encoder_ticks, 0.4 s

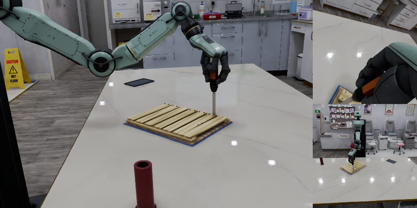R joints -14 50 75 -24 -95 36, 817 119 167, 1 3 -100, 86 -50 0, 15, tips 5 39 146, 31 67 148, 10 80 149, -13 51 67. Torso joints 510. Base. Camera 870 -1000 445, -23 92 -32, 97 22 -5
1886,2617,2897,1775,966,2463,15,5,39,146,31,67,148,10,80,149,-13,51,67,510,0,0,2048

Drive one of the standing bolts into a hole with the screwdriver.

1886,2616,2887,1773,967,2469,3,30,76,132,27,52,141,7,58,140,-13,51,67,510,0,0,2048
